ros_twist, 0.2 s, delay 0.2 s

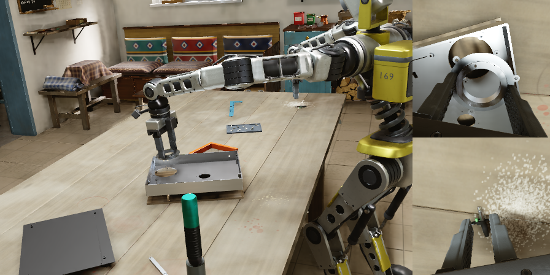R 588 -264 63, 0 0 -100, 77 -63 0, 22. L 393 606 103, -5 -6 -100, 38 -92 4, 60. Base. Camera -784 1353 647, 74 -57 -34, -63 -77 -7

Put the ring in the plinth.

right_twist: {linear: {x: 0.000, y: 0.000, z: 0.000}, angular: {x: 0.00, y: 0.00, z: 0.00}}
right_gripper: {position: 0.022}
left_twist: {linear: {x: -0.002, y: 0.004, z: -0.009}, angular: {x: -0.01, y: -0.01, z: 0.02}}
left_gripper: {position: 0.050}
cmd_vel: {linear: {x: 0.000, y: 0.000}, angular: {z: 0.00}}
